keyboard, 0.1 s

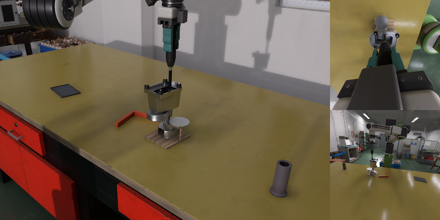R 24 243 997, 0 100 0, -48 0 -88, 33. Base. Camera 1346, 1 43 90, 100 -2 0

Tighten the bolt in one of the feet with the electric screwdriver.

> x32
